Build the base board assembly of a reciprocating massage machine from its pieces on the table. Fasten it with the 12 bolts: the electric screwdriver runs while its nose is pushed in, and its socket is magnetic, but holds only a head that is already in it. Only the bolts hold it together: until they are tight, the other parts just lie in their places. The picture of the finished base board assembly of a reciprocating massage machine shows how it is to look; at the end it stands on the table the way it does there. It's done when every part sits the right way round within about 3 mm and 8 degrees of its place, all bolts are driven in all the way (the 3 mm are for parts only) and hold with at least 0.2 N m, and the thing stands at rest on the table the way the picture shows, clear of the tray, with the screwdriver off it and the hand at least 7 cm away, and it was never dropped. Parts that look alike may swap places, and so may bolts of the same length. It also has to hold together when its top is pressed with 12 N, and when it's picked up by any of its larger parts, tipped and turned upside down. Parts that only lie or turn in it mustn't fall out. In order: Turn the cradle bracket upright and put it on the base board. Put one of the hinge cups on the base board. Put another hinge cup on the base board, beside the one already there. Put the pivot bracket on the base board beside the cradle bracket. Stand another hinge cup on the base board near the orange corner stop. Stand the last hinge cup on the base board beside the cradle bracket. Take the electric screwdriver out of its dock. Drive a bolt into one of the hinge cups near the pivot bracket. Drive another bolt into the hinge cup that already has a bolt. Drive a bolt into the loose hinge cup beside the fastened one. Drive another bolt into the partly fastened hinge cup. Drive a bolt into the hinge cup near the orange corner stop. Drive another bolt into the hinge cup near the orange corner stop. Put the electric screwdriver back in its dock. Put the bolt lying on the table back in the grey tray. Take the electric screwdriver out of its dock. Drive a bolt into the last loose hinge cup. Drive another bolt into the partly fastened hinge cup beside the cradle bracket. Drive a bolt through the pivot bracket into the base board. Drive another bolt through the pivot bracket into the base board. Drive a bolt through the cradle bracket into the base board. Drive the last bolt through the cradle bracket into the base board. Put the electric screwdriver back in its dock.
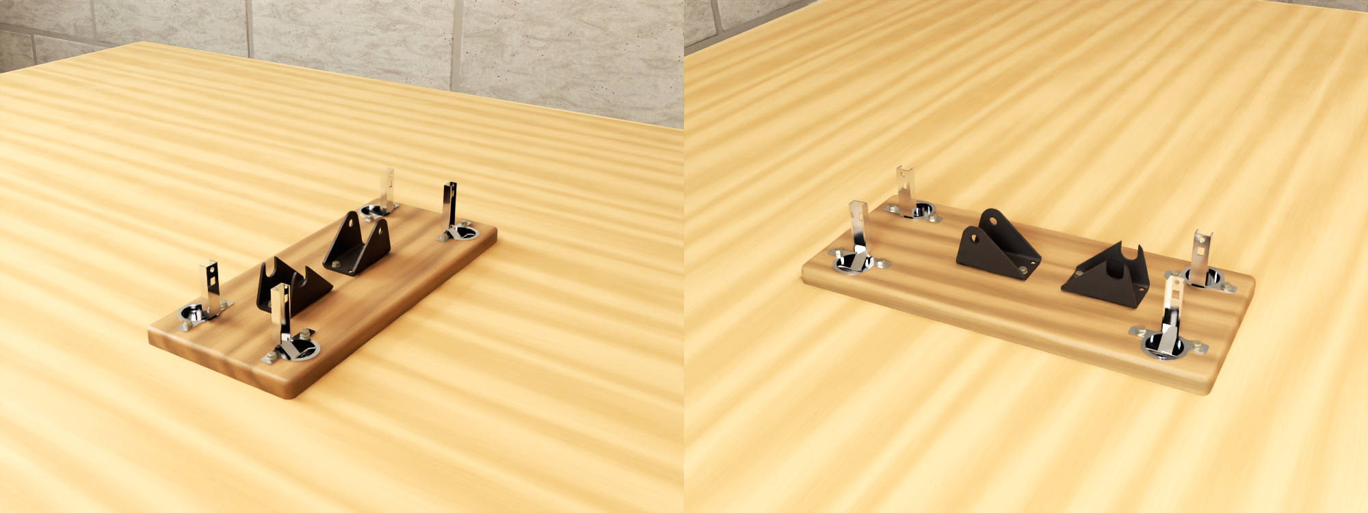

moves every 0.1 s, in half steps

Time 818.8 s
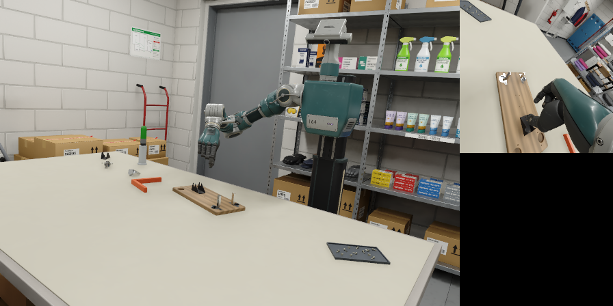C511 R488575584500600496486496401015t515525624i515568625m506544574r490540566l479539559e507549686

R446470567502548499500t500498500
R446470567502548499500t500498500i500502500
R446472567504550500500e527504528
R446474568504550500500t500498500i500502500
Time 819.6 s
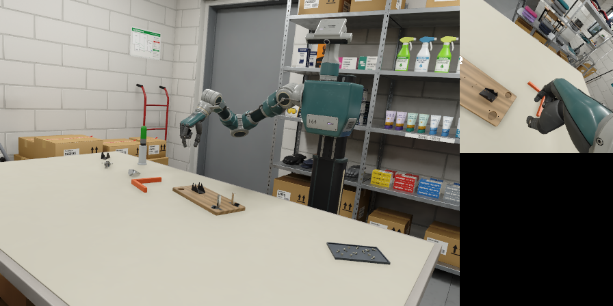C511 R464563612499600498425498434022t515521624i515572625m506544574r490540566l479539559e516548698

R445472569502550499500
R446472568503550501500t500498500i500502500
R448472568504550500500
R448472566504550498500t500498500i500502500
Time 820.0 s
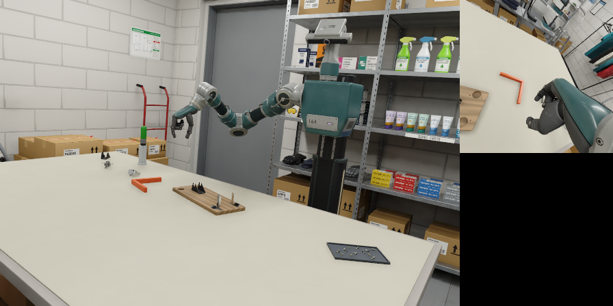C511 R450556629499600499404499471025t515519624i515575626m506544574r490540566l479539559e516547698

R448474566502548499500t500498500
R455478558502542499500
R468484542502532499500i500501500
R482490523503520501500
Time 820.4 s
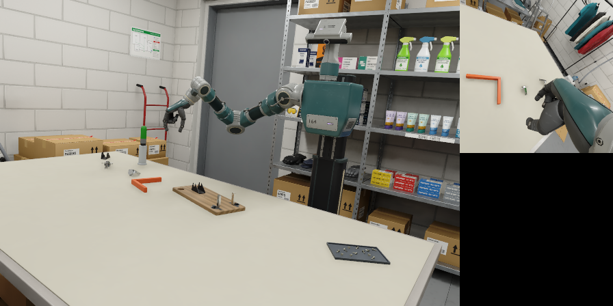C511 R441552640500600500400500499027t515518624i515576626m506544574r490540566l479539559e513544697

R493496509503508501500
hold
hold
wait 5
B500497500
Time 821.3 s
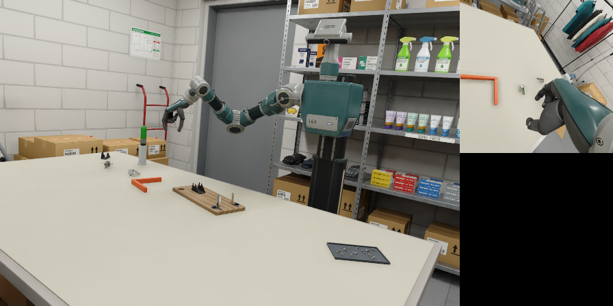C511 R441552641499600501400499501027t515518624i515576626m506544574r490540566l479539559e512543697

B500493500
B500488500
B500484500
B500479500
